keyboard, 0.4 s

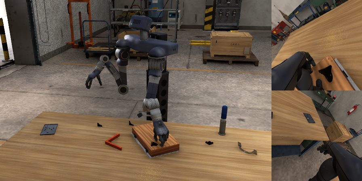R -346 777 2163, 0 100 0, -79 0 -62, 96, tips 15 -12 123, 21 106 124, 4 106 125, -13 107 122, -28 104 102. L 127 886 1434, 0 100 0, -38 0 92, 26, tips 16 -18 107, 16 -75 108, 6 -44 74, -10 -41 65, -22 -39 59. Base. Camera 946, 0 35 93, 100 1 0

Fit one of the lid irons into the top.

L> d1 r41
